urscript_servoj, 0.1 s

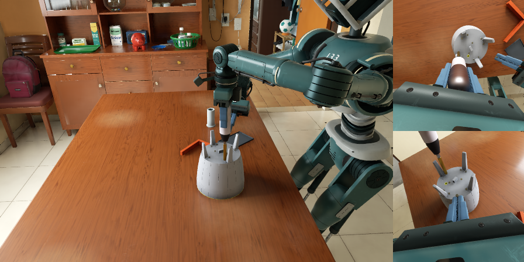R joints 64 38 -79 115 -123 41 15, 454 29 188, 34 73 -60, 90 -43 0, 2. L joints 109 38 -100 93 -74 92 31, 484 175 295, -1 0 -100, -38 -93 0, 36. Torso joints 395. Base. Camera 595 1004 716, -2 -88 -48, -100 3 -3
servoj([1.1145, 0.6622, -1.3757, 2.0029, -2.1386, 0.7189, 0.2558]) # right
rq_move(251) # right
servoj([1.9019, 0.6644, -1.7405, 1.6155, -1.2980, 1.6073, 0.5466]) # left
rq_move(172) # left
set_torso([0.395])
set_base([0.000, 0.000, 0.0000])

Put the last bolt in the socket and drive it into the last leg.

servoj([1.1233, 0.5883, -1.4129, 1.9102, -2.1183, 0.6467, 0.1950]) # right
rq_move(254) # right
servoj([1.9032, 0.6664, -1.7393, 1.6187, -1.3004, 1.6038, 0.5480]) # left
rq_move(254) # left
set_base([0.000, 0.000, 0.0001])
